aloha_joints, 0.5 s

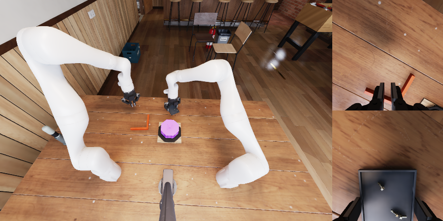R joints 24 58 -16 69 17 55 -12, 577 -14 18, 0 0 -100, 50 -87 0, 78. L joints -4 27 -16 103 9 52 -47, 482 270 161, 0 0 -100, 50 -87 0, 11. Camera -85 4 819, 62 3 -79, 5 -100 0
[-0.062, 0.464, -0.281, 1.792, 0.159, 0.907, -0.812, 0.12, 0.417, 1.020, -0.274, 1.205, 0.290, 0.955, -0.208, 0.91]

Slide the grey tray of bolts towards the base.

[-0.062, 0.464, -0.282, 1.793, 0.158, 0.907, -0.812, 0.12, 0.440, 1.029, -0.273, 1.169, 0.286, 0.978, -0.220, 0.79]
